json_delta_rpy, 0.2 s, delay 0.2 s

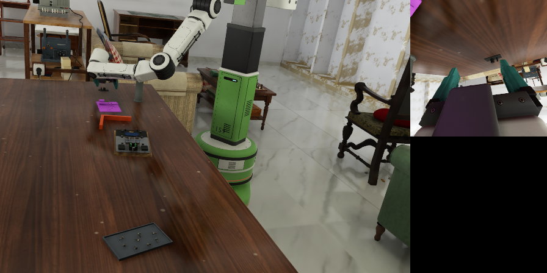R 528 -422 63, -58 -35 -73, 52 -85 -1, 88. Base. Camera 1956 1092 629, -79 -49 -36, -56 82 13

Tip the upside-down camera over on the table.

{"arm": {"position": {"x": -17.8, "y": -22.7, "z": -0.5}, "rotation": {"roll": -2.0, "pitch": 2.0, "yaw": 9.2}}}
